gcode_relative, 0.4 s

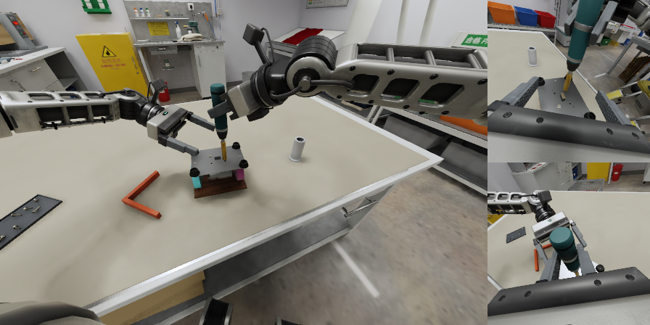R 461 153 255, 30 81 -50, 94 -34 0, 31. L 460 209 172, 0 -94 -34, -100 0 0, 110. Base. Head 13 42. Camera 122 19 413, 73 17 -67, 22 -98 0

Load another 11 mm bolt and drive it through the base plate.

T1 G91 G1 X0.0 Y-0.3 Z-8.5 A0.0 B0.0 C0.0 S20.7
T2 G91 G1 X-7.3 Y58.6 Z1.6 A2.9 B9.4 C6.2 S103.7
